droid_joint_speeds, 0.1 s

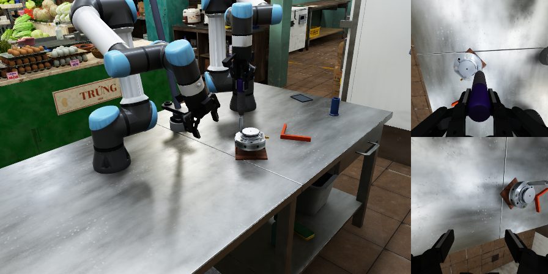R joints -9 -12 119 104 70 -9, 463 -264 231, -1 34 -94, 1 94 34, 85. L joints 36 -1 100 99 90 123, 371 30 289, 0 -1 -100, -100 5 0, 31. Camera 1184 -959 673, -65 62 -43, 70 71 -4

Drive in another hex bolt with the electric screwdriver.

[0.00, 0.00, 0.00, 0.00, 0.00, 0.00, 0.00, 0.00, -0.01, 0.05, 0.04, 0.00, 0.00, 1.00]
